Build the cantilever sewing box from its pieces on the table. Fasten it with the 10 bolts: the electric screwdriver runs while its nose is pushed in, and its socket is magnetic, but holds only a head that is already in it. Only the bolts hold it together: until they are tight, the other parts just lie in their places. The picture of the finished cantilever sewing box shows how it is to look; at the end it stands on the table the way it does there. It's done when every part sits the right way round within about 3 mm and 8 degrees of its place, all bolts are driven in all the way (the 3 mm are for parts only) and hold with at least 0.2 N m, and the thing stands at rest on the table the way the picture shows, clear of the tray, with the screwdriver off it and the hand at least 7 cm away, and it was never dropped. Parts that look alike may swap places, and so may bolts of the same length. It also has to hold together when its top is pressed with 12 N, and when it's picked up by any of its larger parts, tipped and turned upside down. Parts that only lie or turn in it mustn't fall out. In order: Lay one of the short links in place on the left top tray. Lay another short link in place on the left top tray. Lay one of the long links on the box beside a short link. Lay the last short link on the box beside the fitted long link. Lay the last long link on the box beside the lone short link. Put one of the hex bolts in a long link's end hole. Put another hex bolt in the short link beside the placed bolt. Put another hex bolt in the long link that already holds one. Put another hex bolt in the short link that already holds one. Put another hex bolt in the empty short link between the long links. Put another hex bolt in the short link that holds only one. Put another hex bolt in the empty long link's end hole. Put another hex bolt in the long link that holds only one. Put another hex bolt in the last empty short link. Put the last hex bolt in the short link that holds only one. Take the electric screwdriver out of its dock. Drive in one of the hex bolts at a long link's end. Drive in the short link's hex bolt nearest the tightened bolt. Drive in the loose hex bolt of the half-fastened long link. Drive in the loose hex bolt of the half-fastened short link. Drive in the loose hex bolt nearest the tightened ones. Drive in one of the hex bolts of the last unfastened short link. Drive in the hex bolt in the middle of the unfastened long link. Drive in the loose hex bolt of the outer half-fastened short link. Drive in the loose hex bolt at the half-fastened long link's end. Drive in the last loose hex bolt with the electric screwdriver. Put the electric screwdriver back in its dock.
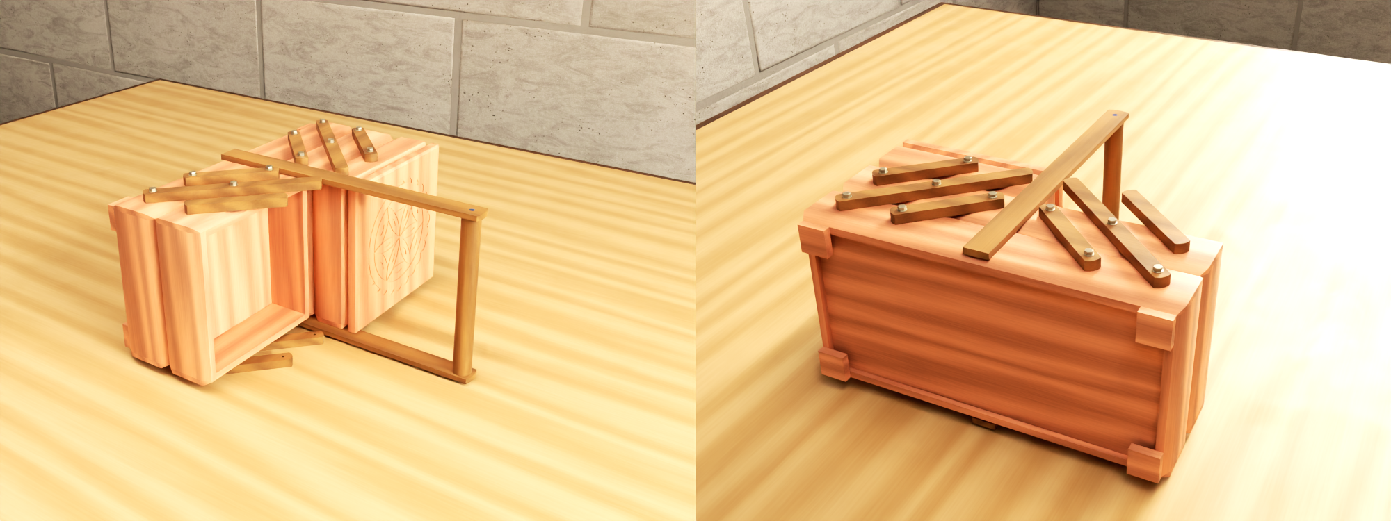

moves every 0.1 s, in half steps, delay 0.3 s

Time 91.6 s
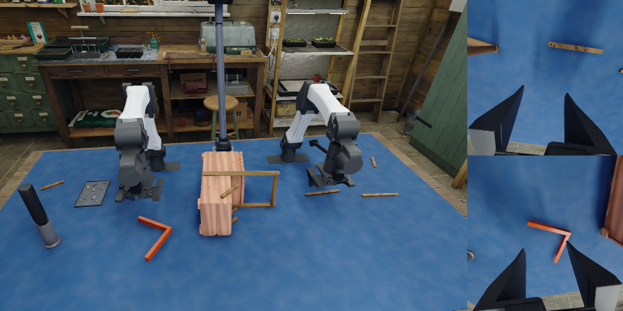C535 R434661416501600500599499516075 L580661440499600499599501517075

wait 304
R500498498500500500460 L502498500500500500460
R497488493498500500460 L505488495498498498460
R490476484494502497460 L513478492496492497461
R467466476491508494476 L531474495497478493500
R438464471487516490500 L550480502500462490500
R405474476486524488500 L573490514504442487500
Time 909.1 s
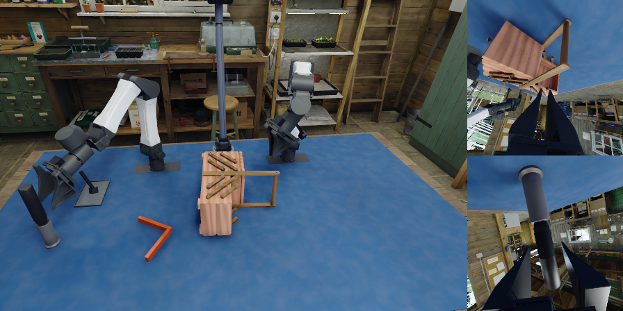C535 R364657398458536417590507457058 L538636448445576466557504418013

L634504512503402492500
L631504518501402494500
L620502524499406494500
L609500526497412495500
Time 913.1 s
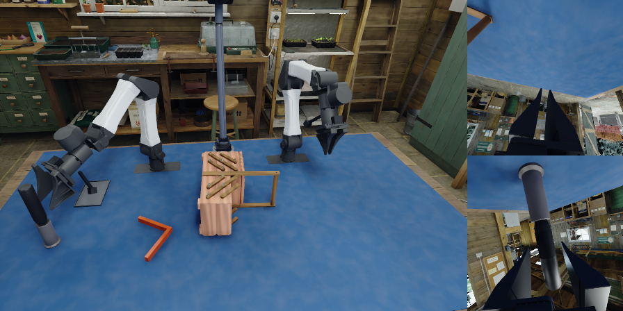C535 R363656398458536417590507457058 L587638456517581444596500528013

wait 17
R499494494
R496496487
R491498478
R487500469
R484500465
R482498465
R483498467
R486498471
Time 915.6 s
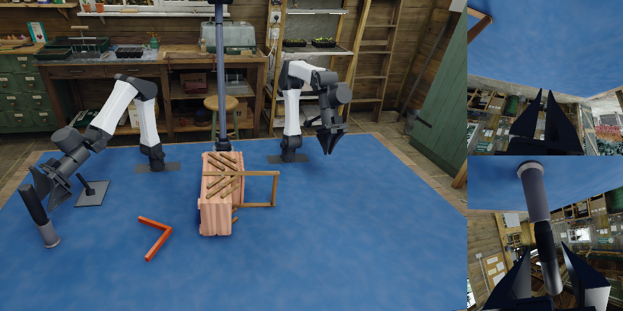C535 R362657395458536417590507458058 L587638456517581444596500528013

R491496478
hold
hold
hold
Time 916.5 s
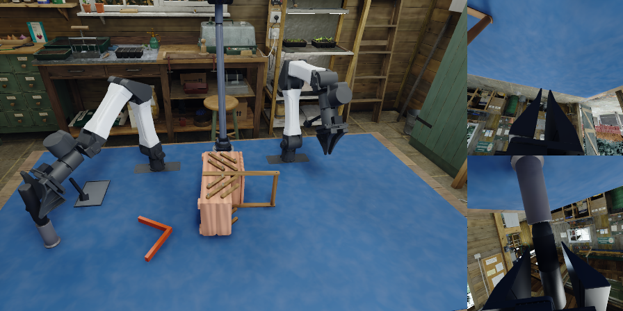C535 R360658390458536416590507458058 L587638456517581444596500528013

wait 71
L503496496498498500494
R499490494497498504500 L497490493498504502500
R497484491495498505500 L488480486500512502500
R496476489493498507500 L475474465498528502500
R494468489488498508500 L462476445498546502500
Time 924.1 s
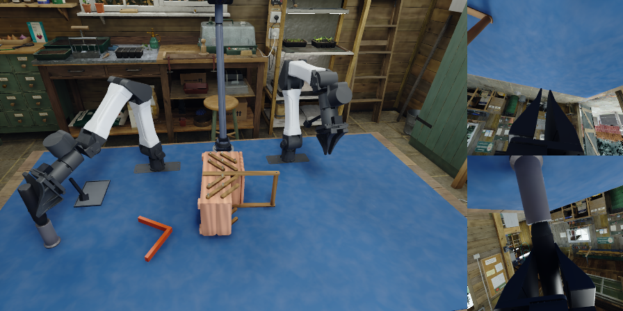C535 R360658390459536416591507458035 L587638456517581444596500528013

R494458487 L445484428494564501500
R494446485486498510500 L429492415492580501500
R494436485 L414498407486590502500
R494428487 L406498397480596501500
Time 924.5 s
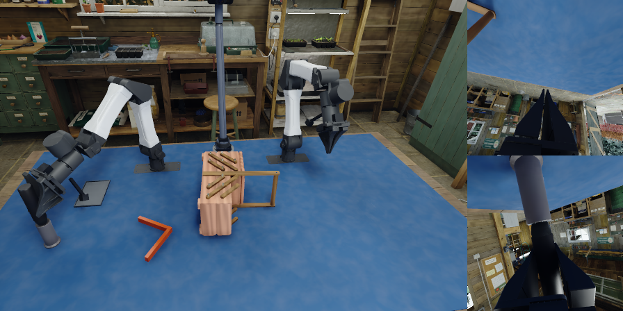C535 R360658390459535416591507458035 L586635452512580441598500521004

R496420487486500510500 L398498396475598502500
R498416489487500508500 L392496395469598501500
R497408491 L385496398465598502500
R495402493 L382496403463596502500
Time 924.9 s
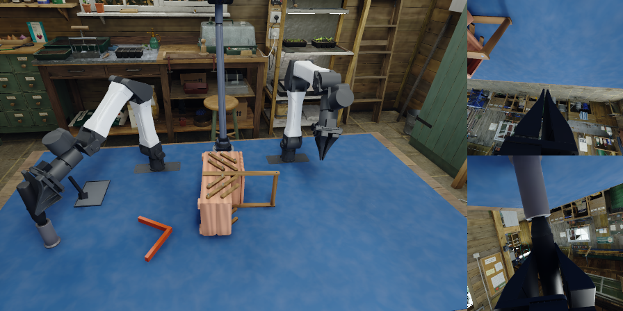C535 R360655390458535416591507458035 L577635442493579440599501490004

R495396493 L378494407459596503500
R497394495 L373492412454596507500
R496394497 L367492421452594508500
R498394498 L362492428449592512500
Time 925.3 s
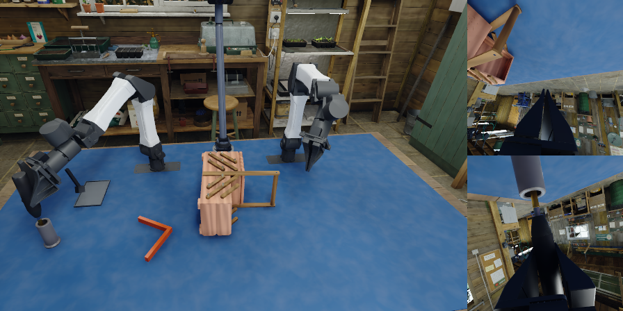C535 R360645389458532415591508458035 L560637426462572442583499444004

R499400496 L359490436447590514500
R503412492495500503500 L356490442445588515500
R522418487496496501500 L354490451442588519500
R546418477496490499500 L357490460441586523500
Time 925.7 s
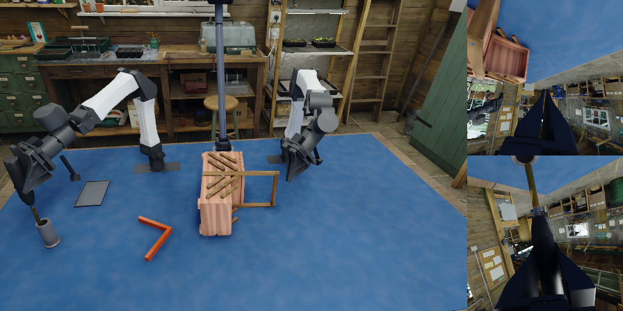C535 R360634389458531415590508458035 L544638416440563451556490418004

R580424469494482499500 L361494473443580525500
R608430461494476501500 L367498482445574527500
R628442460492472501500 L386508491451562524500
R638448462492470501500 L405516496460548522500
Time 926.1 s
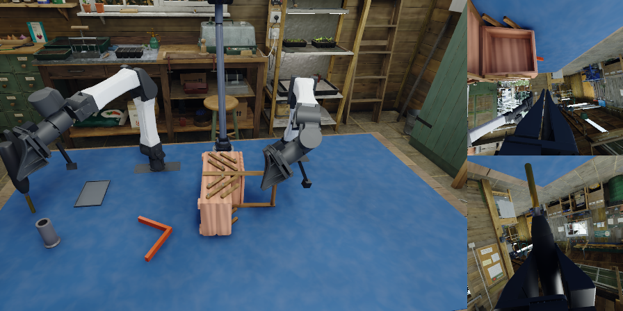C535 R362621388459531414591508460035 L522639407418548470517471406004

R642448465490470500500 L433518499
R641448469490470500500 L456518499482518511500
R642448477488472500500 L472514495
R640450485488472500500 L481510493
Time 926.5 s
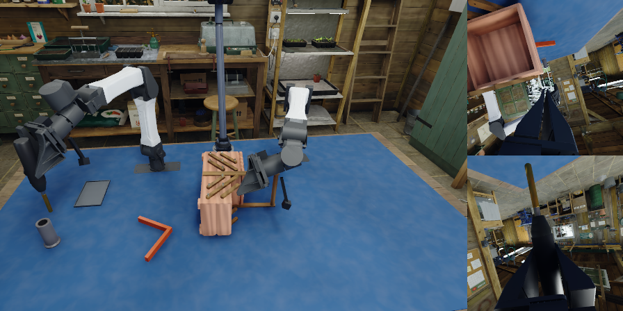C535 R380616382473533409596507474035 L505642405407535490492454412004

R639450491488472500500 L485508493
R637450494488472500500 L486506498
R636448500488472498500 L488504498
R637448504486472498500
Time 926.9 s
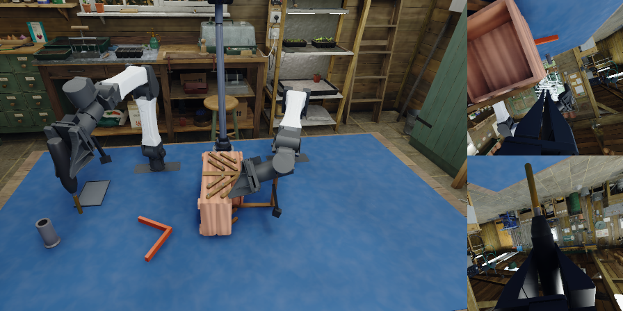C535 R401613379488533406599506489035 L500645406405532494488449415004

R640448513486470498500
R641450519486470498500
R639448527488470496500
R636446533488470496500 L498502500
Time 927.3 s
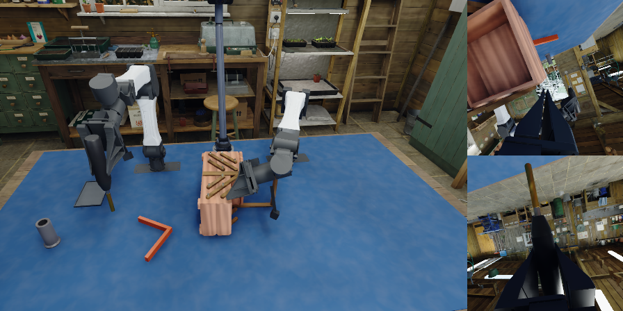C535 R426611379506534406599506509035 L498646405405531494488447416004

R635446541488470496500
R630450546489470494500
R629454556489470494500
R623456563489472494500
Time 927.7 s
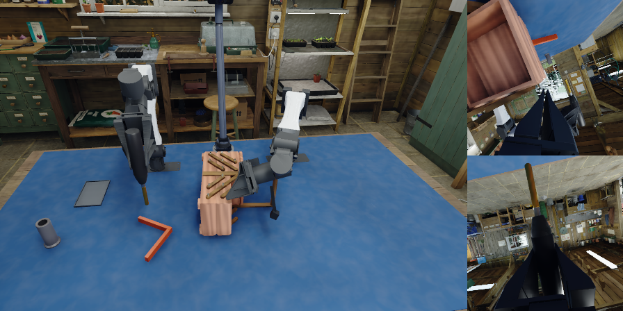C535 R448608384523534409596506527035 L498646405405531494488446416004

R615460564491472494500
R603468562491474494500
R583474548489480492500
R563478535486486489500
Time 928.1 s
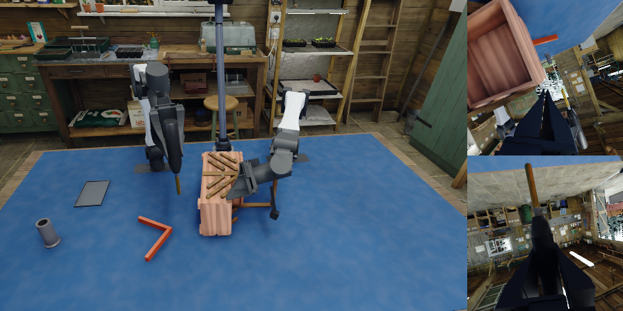C535 R468606393539534414590506543035 L498646405405531494488447416004

R542480517484492487500
R526476500
R520468489
R519462485
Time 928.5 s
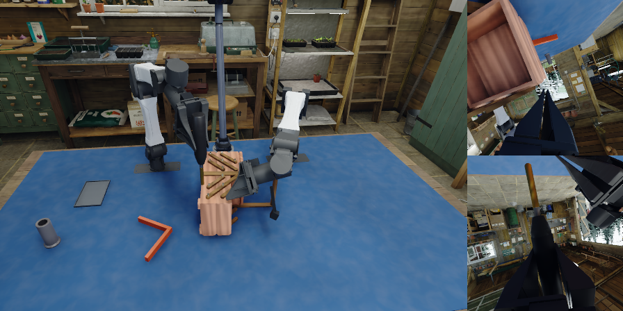C535 R483607403551536422583505556035 L498646405405531494488447416004

R516460487
R516458487
R512456488
hold
